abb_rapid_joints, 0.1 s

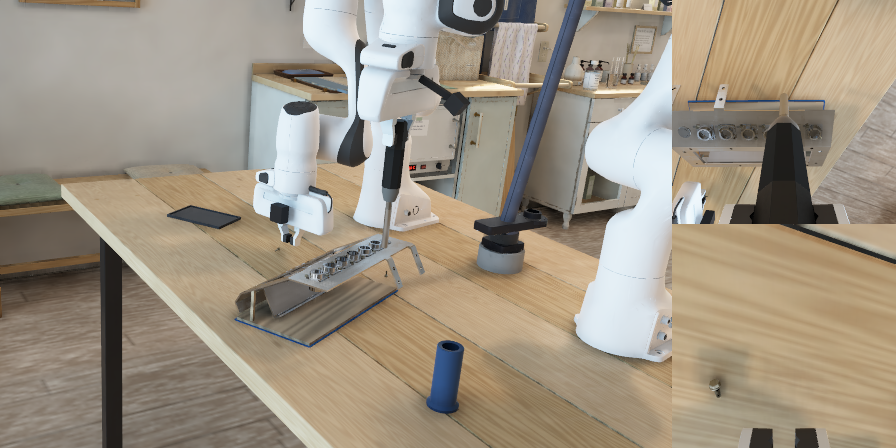R joints 8 15 10 157 -18 9 19, 412 -216 44, 0 0 -100, -29 96 0, 11. L joints 1 -19 20 134 8 63 -49, 477 182 356, 0 -1 -100, 91 42 0, 28. Camera 1229 1119 595, -54 -78 -31, -83 55 8
T_ROB_R: MoveAbsJ [7.7,14.7,10.5,157.4,-17.9,8.8,18.6], vmax, fine, tool0;
T_ROB_R: g_MoveTo 11.1;
T_ROB_L: MoveAbsJ [0.9,-18.9,20.3,134.1,7.9,63.3,-48.8], vmax, fine, tool0;
T_ROB_L: g_MoveTo 27.9;

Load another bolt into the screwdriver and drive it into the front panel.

T_ROB_R: MoveAbsJ [6.9,15.1,10.0,157.3,-18.3,8.4,17.5], vmax, fine, tool0;
T_ROB_R: g_MoveTo 14.1;
T_ROB_L: MoveAbsJ [0.9,-18.9,20.3,134.0,7.9,63.5,-48.8], vmax, fine, tool0;
T_ROB_L: g_MoveTo 0.0;
